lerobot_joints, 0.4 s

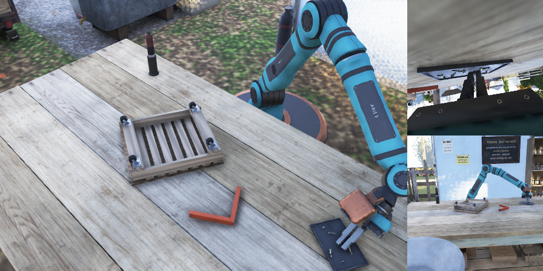R joints -60 27 93 -63 58 106, 644 667 19, 79 -15 -60, 19 98 -1, 6. Base. Camera 1260 757 889, -52 -52 -68, -69 72 -1
{"j1.pos": -59.8, "j2.pos": 26.8, "j3.pos": 92.9, "j4.pos": -63.2, "j5.pos": 58.3, "j6.pos": 105.6, "grip.pos": 6, "forward.pos": 0.0, "left.pos": 0.0, "turn_left.pos": 0.0}

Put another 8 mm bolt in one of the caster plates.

{"j1.pos": -59.3, "j2.pos": 24.3, "j3.pos": 93.8, "j4.pos": -61.1, "j5.pos": 57.9, "j6.pos": 106.2, "grip.pos": 3, "forward.pos": -0.1, "left.pos": -0.2, "turn_left.pos": 0.0}
